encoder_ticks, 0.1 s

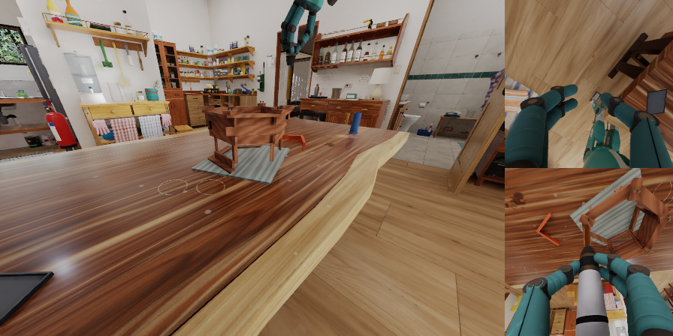R joints -1 127 13 68 -51 70 84, 520 -573 348, 38 -2 -92, 8 100 1, 19, tips 0 -19 145, 12 15 146, -12 18 146. L joints 56 105 -20 89 105 -104 133, 419 524 291, 0 0 -100, 55 -83 0, 33, tips 0 26 146, 12 -24 147, -12 -24 146. Torso joints 426. Base. Head -44 25. Camera 168 -64 233, 65 -63 -42, -70 -72 0
2039,3498,2200,2822,1473,2848,3008,19,0,-19,145,12,15,146,-12,18,146,2683,3244,1820,3055,3238,864,3565,33,0,26,146,12,-24,147,-12,-24,146,426,0,0,2048,1547,2331

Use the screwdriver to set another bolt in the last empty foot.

2046,3493,2195,2832,1466,2844,3013,4,0,5,133,12,0,140,-12,-6,135,2683,3245,1821,3055,3239,865,3565,33,0,26,146,12,-24,147,-12,-24,146,427,0,0,2048,1547,2331
